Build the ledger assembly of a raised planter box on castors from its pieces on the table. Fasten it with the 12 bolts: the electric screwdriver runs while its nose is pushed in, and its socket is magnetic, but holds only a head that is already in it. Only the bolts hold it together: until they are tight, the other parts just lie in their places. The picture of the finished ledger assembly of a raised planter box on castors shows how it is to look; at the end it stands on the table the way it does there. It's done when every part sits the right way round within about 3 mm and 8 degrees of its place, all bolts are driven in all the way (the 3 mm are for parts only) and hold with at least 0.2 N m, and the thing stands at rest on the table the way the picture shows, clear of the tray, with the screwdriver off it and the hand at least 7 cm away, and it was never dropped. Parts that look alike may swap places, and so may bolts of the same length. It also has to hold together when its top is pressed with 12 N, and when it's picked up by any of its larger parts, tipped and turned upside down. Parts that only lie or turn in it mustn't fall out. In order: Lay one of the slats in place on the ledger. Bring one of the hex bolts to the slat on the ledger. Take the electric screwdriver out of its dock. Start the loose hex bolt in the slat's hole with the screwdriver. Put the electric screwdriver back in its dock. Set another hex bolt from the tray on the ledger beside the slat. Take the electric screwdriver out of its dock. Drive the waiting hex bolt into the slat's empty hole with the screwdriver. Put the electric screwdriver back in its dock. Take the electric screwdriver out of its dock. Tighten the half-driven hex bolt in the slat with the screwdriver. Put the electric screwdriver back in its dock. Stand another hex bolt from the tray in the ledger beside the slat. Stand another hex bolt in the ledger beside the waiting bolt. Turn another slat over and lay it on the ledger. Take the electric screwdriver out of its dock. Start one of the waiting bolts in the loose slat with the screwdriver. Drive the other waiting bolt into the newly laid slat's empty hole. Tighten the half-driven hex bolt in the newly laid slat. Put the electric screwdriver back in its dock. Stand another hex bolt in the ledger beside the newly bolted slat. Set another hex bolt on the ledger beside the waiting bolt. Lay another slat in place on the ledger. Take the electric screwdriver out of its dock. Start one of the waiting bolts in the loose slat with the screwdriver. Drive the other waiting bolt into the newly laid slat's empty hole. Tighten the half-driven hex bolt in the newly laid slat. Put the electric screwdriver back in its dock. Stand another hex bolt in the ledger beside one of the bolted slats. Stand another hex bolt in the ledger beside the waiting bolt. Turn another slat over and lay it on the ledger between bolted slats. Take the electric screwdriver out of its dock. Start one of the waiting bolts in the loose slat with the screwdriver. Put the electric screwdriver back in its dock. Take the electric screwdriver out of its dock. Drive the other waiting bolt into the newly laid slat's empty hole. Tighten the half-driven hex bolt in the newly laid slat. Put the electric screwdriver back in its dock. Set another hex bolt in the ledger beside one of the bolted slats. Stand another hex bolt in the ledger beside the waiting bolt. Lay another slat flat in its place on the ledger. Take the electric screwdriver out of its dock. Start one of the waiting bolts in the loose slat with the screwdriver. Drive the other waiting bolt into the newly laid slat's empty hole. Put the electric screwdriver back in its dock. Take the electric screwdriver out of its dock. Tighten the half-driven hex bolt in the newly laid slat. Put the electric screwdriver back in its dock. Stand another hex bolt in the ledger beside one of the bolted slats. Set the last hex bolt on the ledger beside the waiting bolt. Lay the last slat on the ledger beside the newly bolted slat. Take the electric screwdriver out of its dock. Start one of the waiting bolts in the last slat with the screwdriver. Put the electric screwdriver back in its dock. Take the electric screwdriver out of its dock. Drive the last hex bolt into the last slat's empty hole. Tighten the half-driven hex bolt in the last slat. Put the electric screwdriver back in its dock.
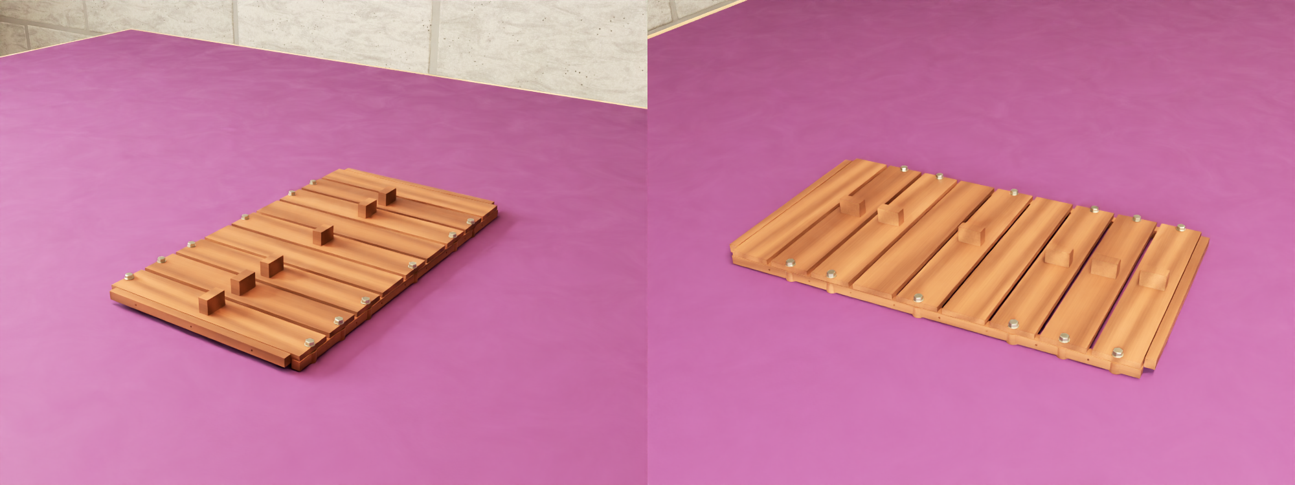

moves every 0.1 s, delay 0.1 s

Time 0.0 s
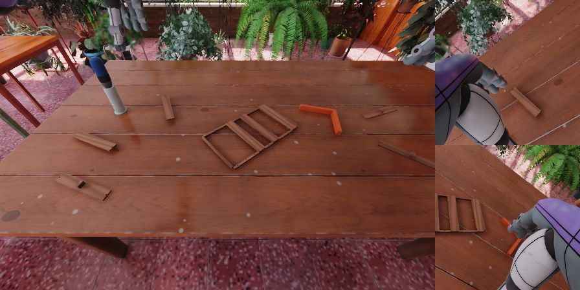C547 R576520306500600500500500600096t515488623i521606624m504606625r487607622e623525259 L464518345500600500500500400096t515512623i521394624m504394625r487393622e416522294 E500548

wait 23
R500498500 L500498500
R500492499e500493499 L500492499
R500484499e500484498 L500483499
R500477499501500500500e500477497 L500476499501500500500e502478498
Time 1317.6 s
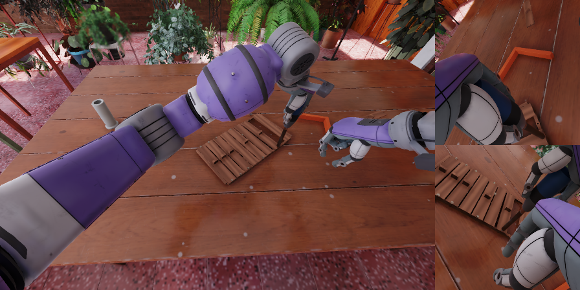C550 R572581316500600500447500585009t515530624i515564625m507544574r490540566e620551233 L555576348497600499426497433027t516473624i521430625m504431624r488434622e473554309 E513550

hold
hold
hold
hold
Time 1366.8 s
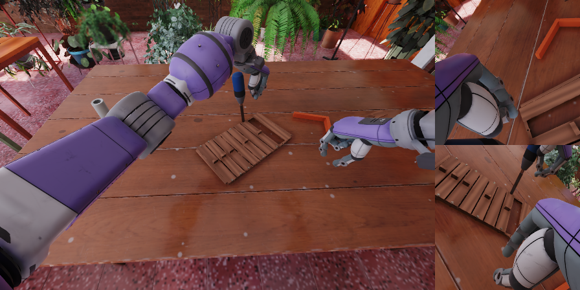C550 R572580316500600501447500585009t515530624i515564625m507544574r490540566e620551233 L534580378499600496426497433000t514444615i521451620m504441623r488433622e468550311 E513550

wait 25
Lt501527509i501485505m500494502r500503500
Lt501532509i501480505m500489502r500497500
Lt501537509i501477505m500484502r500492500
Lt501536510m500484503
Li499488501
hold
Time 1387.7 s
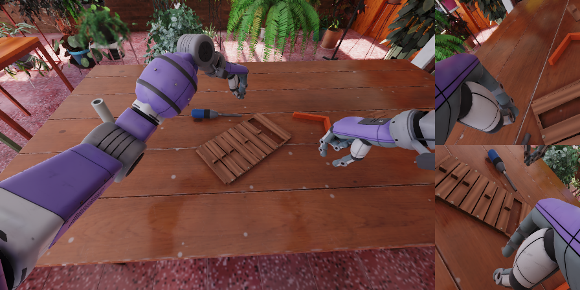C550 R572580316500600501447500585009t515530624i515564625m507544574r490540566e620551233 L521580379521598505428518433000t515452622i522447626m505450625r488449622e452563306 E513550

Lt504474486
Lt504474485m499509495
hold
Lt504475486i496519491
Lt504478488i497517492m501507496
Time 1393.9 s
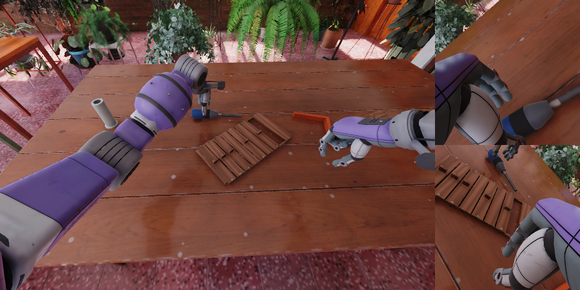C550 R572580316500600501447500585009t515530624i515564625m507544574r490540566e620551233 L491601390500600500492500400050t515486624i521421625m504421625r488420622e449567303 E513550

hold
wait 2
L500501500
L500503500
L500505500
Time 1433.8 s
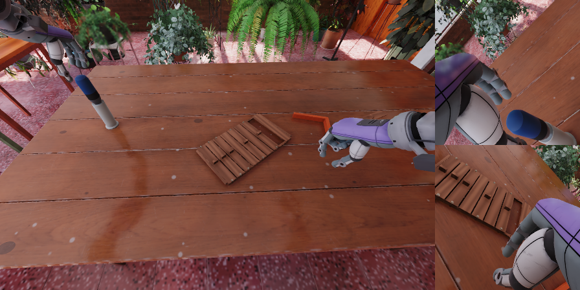C550 R572581316500600501447500585009t515530624i515564625m507544574r490540566e620551233 L400555375489599505498505400058t515490625i521417625m504416625r487416622e392539283 E513550

L495497511498496494500
L497498505499498497500
L498500501
hold
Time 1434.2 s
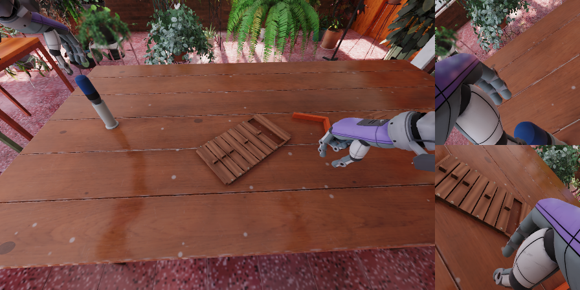C550 R572581316500600501447500585009t515530624i515564625m507544574r490540566e620551233 L398553380500600500505500400058t515490625i521417625m504416625r487416622e397538290 E513550

hold
hold
hold
L500506498501500500500t500499500m500501500r500501500
L500516494503500500500i500501500
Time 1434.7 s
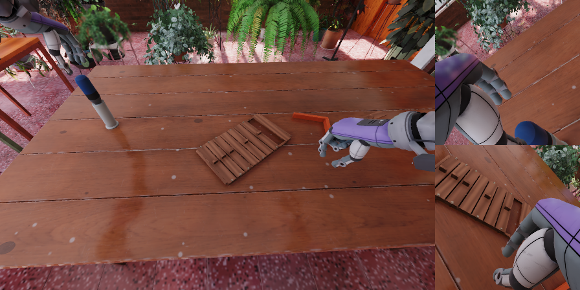C550 R572581316500600501447500585009t515530624i515564625m507544574r490540566e620551233 L398553380500600500505500400058t515490625i521417625m504416625r487416622e397538290 E513550

L500525492504500500500t500497500i500502500r500502500
L500529493504500500500t500492499i500505500m500502500r500502500
L500530496t501487499i500507500m500504500
L500530499t501485498i500509499m500506499r500501500
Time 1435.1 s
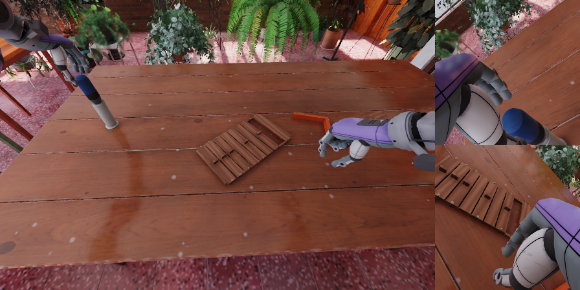C550 R572581316500600501447500585009t515530624i515564625m507544574r490540566e620551233 L398563378499600505505505400053t515486624i521419625m504417625r487418622e392543282 E513550

L500527501t500505500i500498500m500501500r500501500
L500524501
L500516501t499512501
Lt500505500
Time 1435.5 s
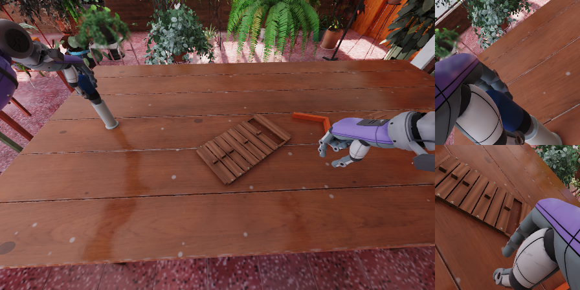C550 R572581316500600501447500585009t515530624i515564625m507544574r490540566e620551233 L398574378500600506505506400047t515483624i521421625m504421625r488419622e392546279 E513550

Lt500501500
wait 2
L499501500
L499503500
L499505501
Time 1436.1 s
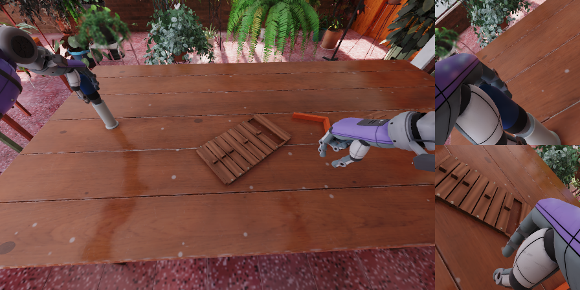C550 R572581316500600501447500585009t515530624i515564625m507544574r490540566e620551233 L398576378500600506505506400052t515487624i521420625m504420625r488419622e392547279 E513550

L500505501
L500505501
L500505500
L500505500500501500500
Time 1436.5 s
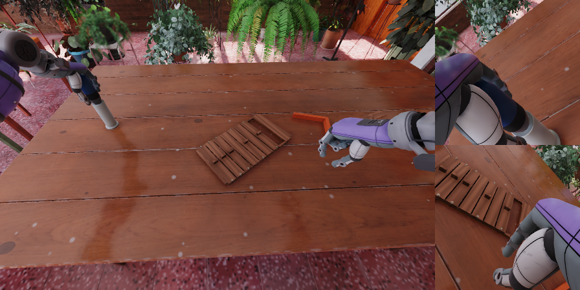C550 R572581316500600501447500585009t515530624i515564625m507544574r490540566e620551233 L398578378500600506505506400052t515487624i521420625m504420625r488419622e392548279 E513550

L500504500
L500505501
L500505501
L500506500
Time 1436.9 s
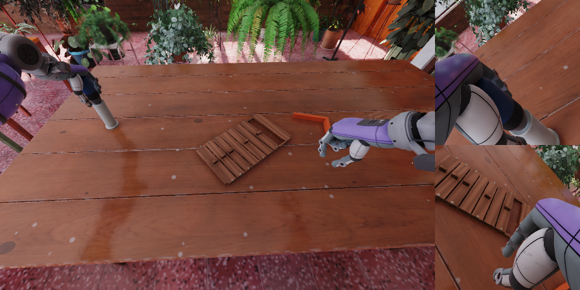C550 R572581316500600501447500585009t515530624i515564625m507544574r490540566e620551233 L397580378500600506504506400052t515487624i521420625m504420625r488419622e392548279 E513550

L500500500
hold
hold
hold
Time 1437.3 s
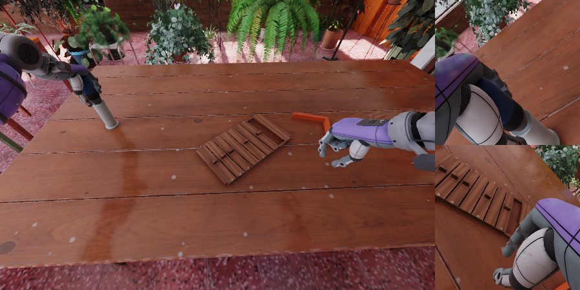C550 R572581316500600501447500585009t515530624i515564625m507544574r490540566e620551233 L397580378500600506504506400052t515487624i521420625m504420625r488419622e392548279 E513550

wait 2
Lt500495500i500504500m500504500r500505500
L500500499500499500500t500493500m500502500
Lt501483498i500509499m500504499r500506500
Lt502473494i500515497m500508498r500505500
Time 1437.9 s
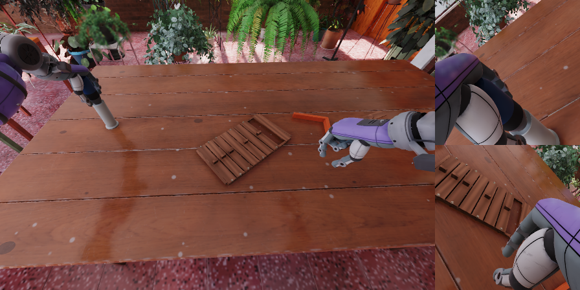C550 R572581316500600501447500585009t515530624i515564625m507544574r490540566e620551233 L398580378500600506504506400046t515484624i521423625m504422625r488423622e392548279 E513550

Lt503466489i500520495m500512497r500504500
L500500501t502472490r500504500
Lt503471490i499517496m500507499r500504500
Lt503471489m500505500
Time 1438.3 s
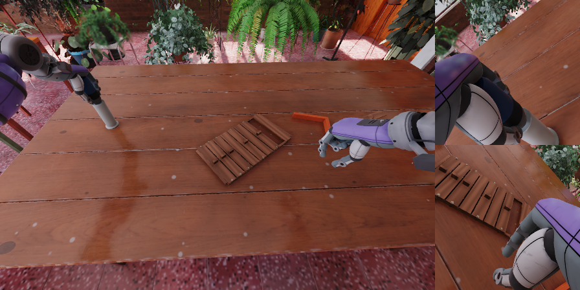C550 R572581316500600501447500585009t515530624i515564625m507544574r490540566e620551233 L398580378500600505505505400028t516473623i521430624m504431623r488428622e392548279 E513550

Lr500502500
Lt503470488i499517495m500504499
hold
Li500518495
hold
Lm501505498
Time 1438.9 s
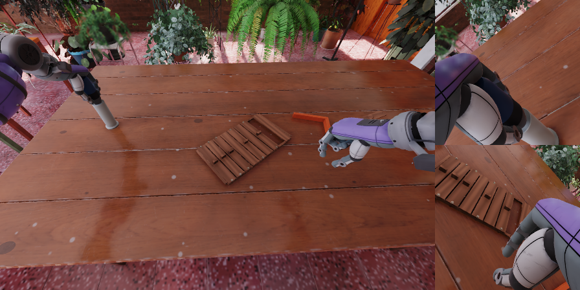C550 R572581316500600501447500585009t515530624i515564625m507544574r490540566e620551233 L398580378500600505505505400028t516473623i521430625m504432624r488431622e392548279 E513550

Lt503470488
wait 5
L500498501
L500493501
L501488501
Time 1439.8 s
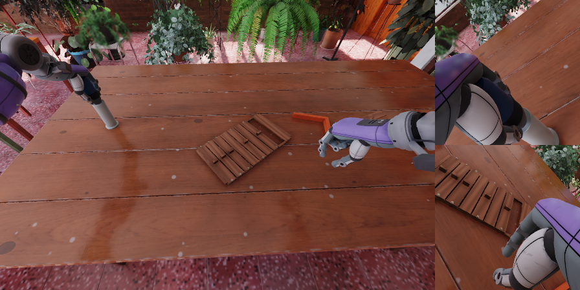C550 R572581316500600501447500585009t515530624i515564625m507544574r490540566e620551233 L397580378500600505505505400028t516473623i522430625m504432624r488431622e392548279 E513550

L501484500
L501485500t504470488
L500491500
hold
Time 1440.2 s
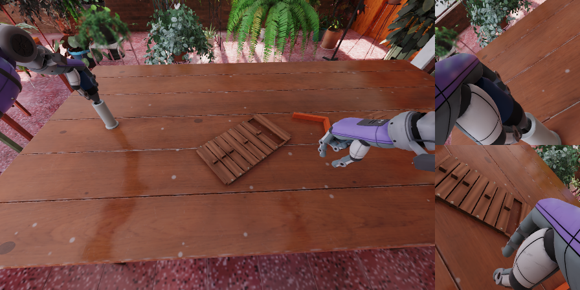C550 R572581316500600501447500585009t515530624i515564625m507544574r490540566e620551233 L398575378500600505505505400028t515473623i522430625m504431624r488431622e392547279 E513550

hold
Lt505470488
hold
L500501500
L501506501
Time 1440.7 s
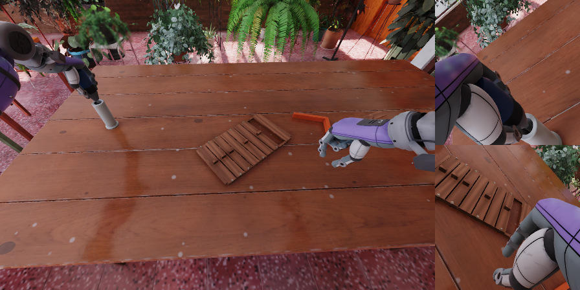C550 R572581316500600501447500585009t515530624i515564625m507544574r490540566e620551233 L398575378500600505505505400028t516473623i522430625m504431624r488431622e392547279 E513550

L501510501
L501511501
L500511501t502481494i499511497m500503499
Lt500497500i500502500m500501500
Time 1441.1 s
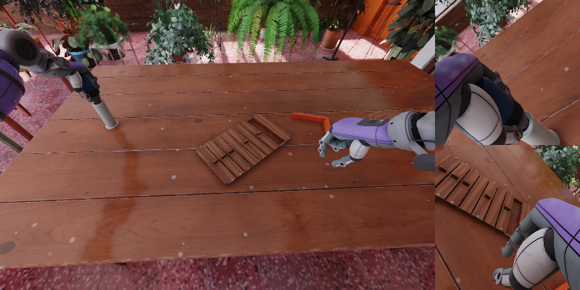C550 R572581316500600501447500585009t515530624i515564625m507544574r490540566e620551233 L398578378500600505505505400028t516473623i522430625m504431624r488431622e392548279 E513550

Lt500501500i500499500m500499500r500499500
Lt500501500i500498500m500498500r500498500
Lt501500499i500497500m500497500r500497500
Lt501500499i500497500m500497500r500497500
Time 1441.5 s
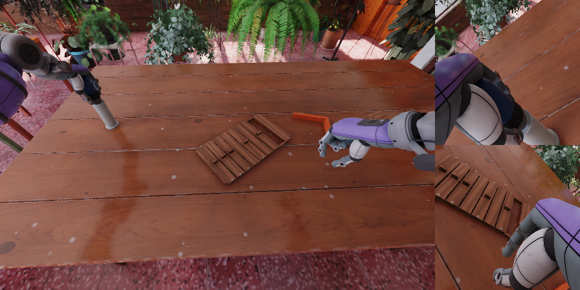C550 R572581316500600501447500585009t515530624i515564625m507544574r490540566e620551233 L398580378500600506505506400033t515477624i522429625m504431624r488430622e392548279 E513550

Lt501501499r500497500
Li500501500m500499500
Lt501507500i500497500m500496500r500493500
Lt500511501i500492500m500491501r500490500
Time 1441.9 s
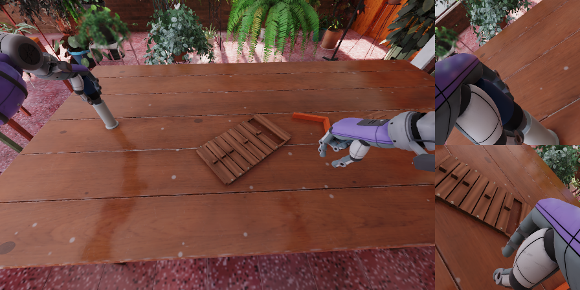C550 R572581316500600501447500585009t515530624i515564625m507544574r490540566e620551233 L398580378500600506505506400037t515479623i522426625m504428624r488427622e392548279 E513550

Lt500509501
Lt499505501m500494501
Li499498500
hold
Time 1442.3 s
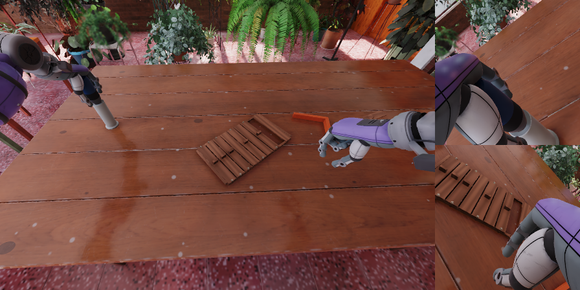C550 R572581316500600501447500585009t515530624i515564625m507544574r490540566e620551233 L398580378500600506505506400055t515489624i522418625m504418625r488417622e392548279 E513550

L500497500
L500489499
L499478498m500499500
L500467497
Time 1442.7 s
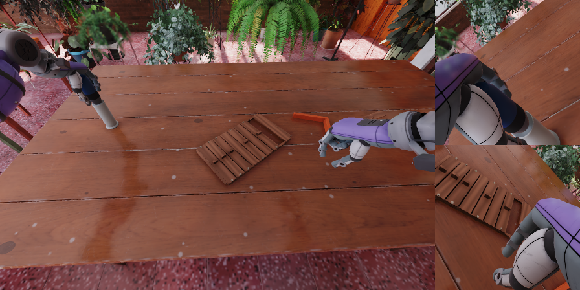C550 R572581316500600500447500585009t515530624i515564625m507544574r490540566e620551233 L398577378500600506505506400056t515489624i521418625m504418625r488417622e392548279 E513550

L500461497i500499500r500499500
L501460497
L501465498
L501471498
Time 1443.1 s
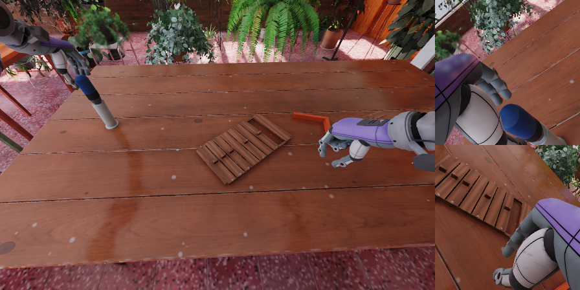C550 R572581316500600500447500585009t515530624i515564625m507544574r490540566e620551233 L398561377500600506505506400057t515489624i521417625m504417625r487416622e392543281 E513550

L500482498
L500492499
hold
hold
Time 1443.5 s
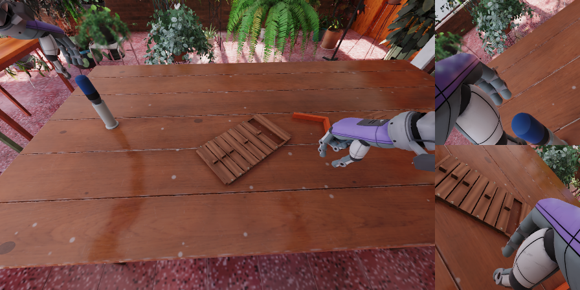C550 R572581316500600501447500585009t515530624i515564625m507544574r490540566e620551233 L398554376500600506505506400057t515489624i521417625m504417625r487416622e392540283 E513550

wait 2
Lr500501500
L499507500
L499517501501501501500t500499500i500501500m500501500
L499525502r500501500
L500528503i500502500
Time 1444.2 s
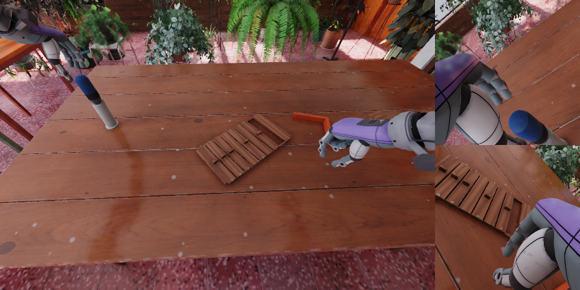C550 R572581316500600501447500585009t515530624i515564625m507544574r490540566e620551233 L398558376499600506504506400057t515489624i521417625m504417625r488417622e392541282 E513550

L501529503t500497500m500501500r500501500
L500528503t500492499i500505500m500502499r500502500
L500525502t501487499i500507500m500504500
L500523501t500501500i500500501m500501500
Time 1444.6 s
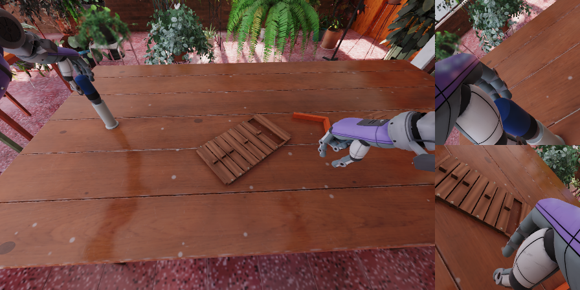C550 R572581316500600501447500585009t515530624i515564625m507544574r490540566e620551233 L398570378499600507504507400051t515486624i521420625m504419625r488418622e392545280 E513550

L500514501i500497500
L500505501
L500501500
hold
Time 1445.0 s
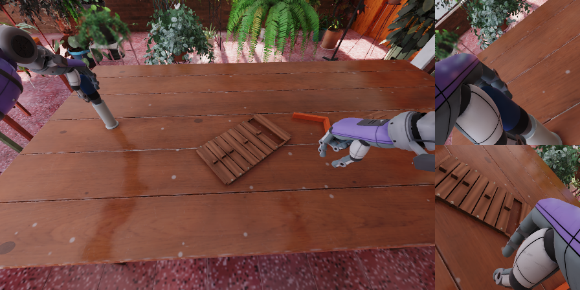C550 R572581316500600501447500585009t515530624i515564625m507544574r490540566e620551233 L398576378499600507504507400050t515485624i521420625m504420625r488419622e392548279 E513550

hold
L500501500
L500503500
L500505500
L499506501
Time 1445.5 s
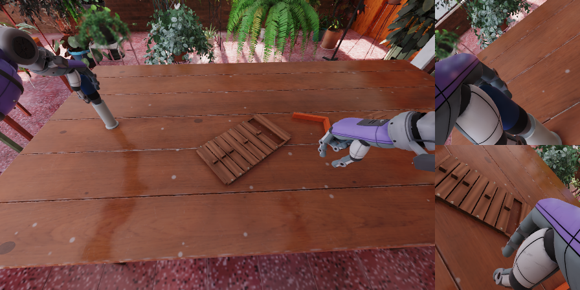C550 R572581316500600501447500585009t515530624i515564625m507544574r490540566e620551233 L398576378499600507504507400052t515486624i521420625m504420625r488419622e392548279 E513550

L499505501
L500505501
L500505501
L499505500
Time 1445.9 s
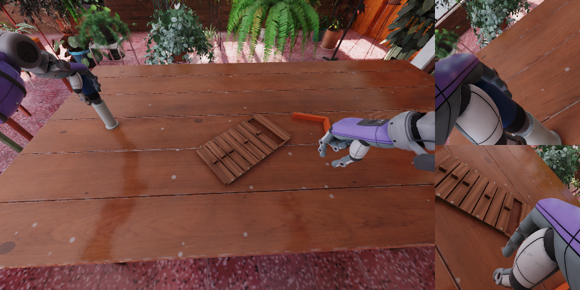C550 R572581316500600501447500585009t515530624i515564625m507544574r490540566e620551233 L398579378499600507504507400052t515486624i521420625m504420625r488419622e392549279 E513550

L499505500
L500505500
L501505500
L500500500
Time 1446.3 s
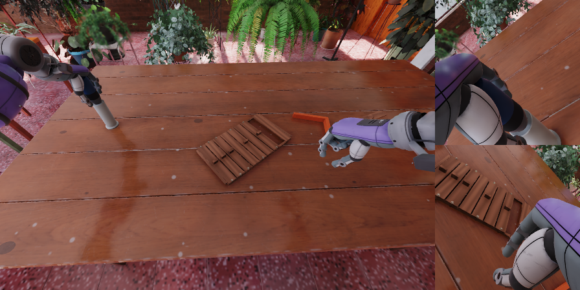C550 R572581316500600501447500585009t515530624i515564625m507544574r490540566e620551233 L397581379499600507504507400052t515486624i521420625m504420625r488419622e393549279 E513550

hold
hold
hold
hold
hold
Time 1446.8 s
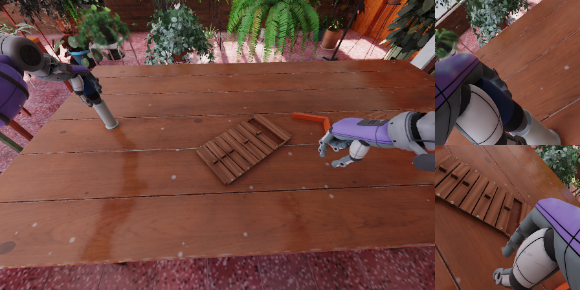C550 R572581316500600501447500585009t515530624i515564625m507544574r490540566e620551233 L397580379499600507504507400052t515486624i521420625m504420625r488419622e393549279 E513550

Lt500497500i500502500m500502500r500502500
L501500500499499499500m500501500r500505500
Lt501487499i500507500m500503500r500506500
L501501499t502477496i500513499m500506499r500505500
L500501499t503466490i500519496m500511498r500504500
Lt503469489i500517496m500511498r500504500
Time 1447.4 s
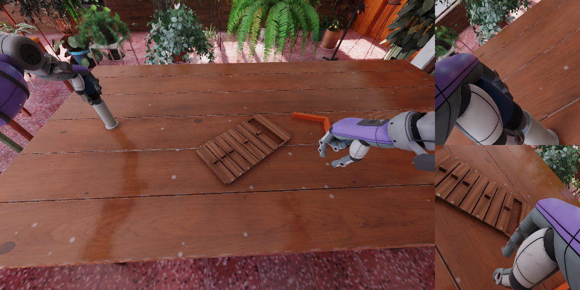C550 R572581316500600501447500585009t515530624i515564625m507544574r490540566e620551233 L398580378500600506505506400036t516476624i521427625m504423625r488425622e393549279 E513550

Lt502474492m500508499r500505500
Lt501483495i499508498m500502500r500505500
hold
hold
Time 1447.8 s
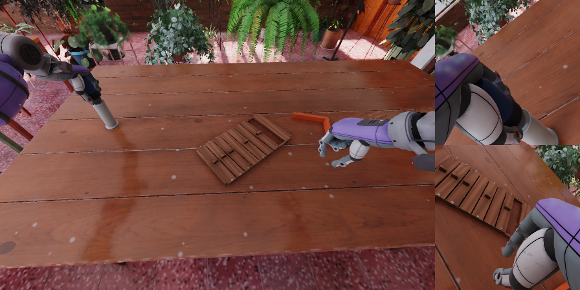C550 R572581316500600501447500585009t515530624i515564625m507544574r490540566e620551233 L398580378500600505505505400028t516474624i521431624m504432624r488431622e393549279 E513550

Lt502479494i500510498
Lt503469488i499516496m500505499
Lt503468487i499517495
Lt503465486i499519494m500508498r500503500
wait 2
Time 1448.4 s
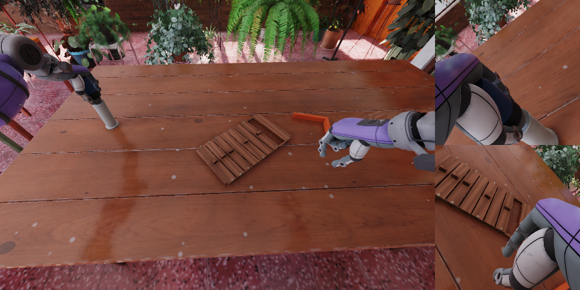C550 R572581316500600501447500585009t515530624i515564625m507544574r490540566e620551233 L398580378500600505505505400027t515474624i521431625m504433624r488434622e393549279 E513550

Lt504465486
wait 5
L500497501
L500492500
L499487500
L499484500502500501500
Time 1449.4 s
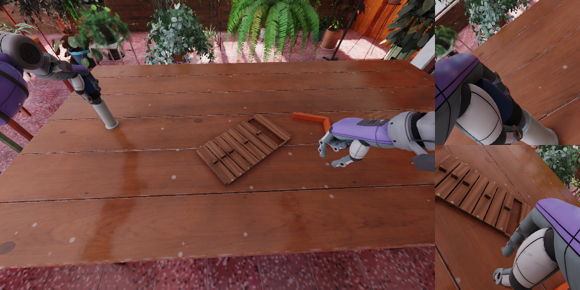C550 R572581316500600500447500585009t515530624i515564625m507544574r490540566e620551233 L398580378500600505505505400027t516474624i521431625m504433624r488435622e393549279 E513550

L500487500
hold
hold
hold
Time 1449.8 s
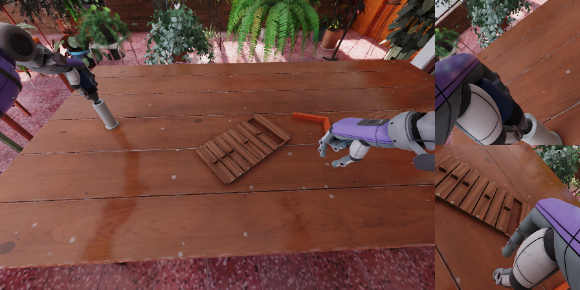C550 R572581316500600501447500585009t515530624i515564625m507544574r490540566e620551233 L398575378499600506505506400027t516474624i521431625m504433624r488435622e392547279 E513550

hold
hold
L500493500
L500483499
L500472498
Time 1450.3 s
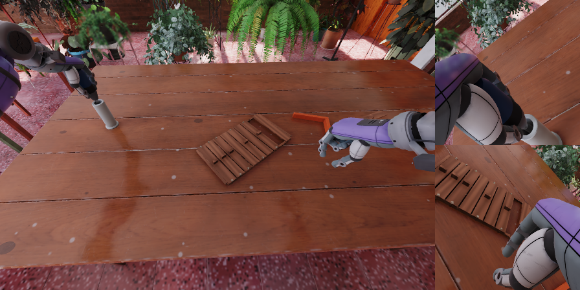C550 R572581316500600500447500585009t515530624i515564625m507544574r490540566e620551233 L398574378499600506505506400027t516474624i521431625m504433624r488435622e392547279 E513550

L500465497
L500464497
L500464497m501508497
L501468497i499520494
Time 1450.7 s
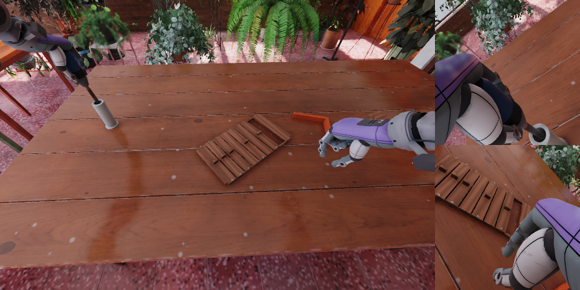C550 R572581316500600500447500585009t515530624i515564625m507544574r490540566e620551233 L398559377499600507505507400027t516473624i521431625m504433624r488435622e392543281 E513550

L501472497
L500482498
hold
Lt503466486
